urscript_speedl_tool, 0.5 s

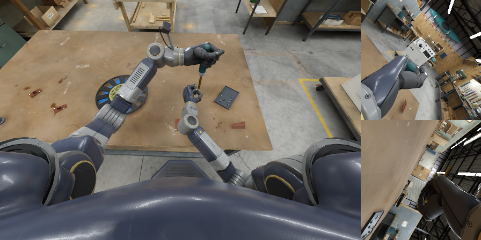R 98 490 410, 72 21 66, -68 0 73, 0, tips 18 41 105, 19 53 107, 7 45 63, -10 43 56, -22 42 51. L 142 286 366, 75 2 -66, -66 6 -75, 0, tips 34 -65 102, 21 -41 66, 6 -39 66, -9 -33 62, -22 -32 59. Base. Head 0 64. Camera 1351, 0 90 44, 100 0 0

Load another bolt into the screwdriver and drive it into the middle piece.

speedl(in_tool([0.000, 0.000, 0.000, 0.00, 0.00, 0.00]), a=5) # right
rq_move(255) # right
set_thumb([0.000, 0.000, 0.000]) # right
set_index([0.000, 0.000, 0.000]) # right
set_middle([0.000, 0.000, 0.000]) # right
set_ring([0.000, 0.000, 0.000]) # right
set_little([0.000, 0.000, 0.000]) # right
speedl(in_tool([0.002, 0.012, 0.001, -0.16, 0.00, 0.01]), a=5) # left
rq_move(255) # left
set_thumb([0.000, 0.000, 0.000]) # left
set_index([0.000, 0.002, -0.002]) # left
set_middle([-0.003, 0.000, 0.002]) # left
set_ring([0.000, 0.000, 0.000]) # left
set_little([0.000, 0.000, 0.000]) # left
set_base([0.000, 0.000, 0.000])
set_head([0.00, 0.00])
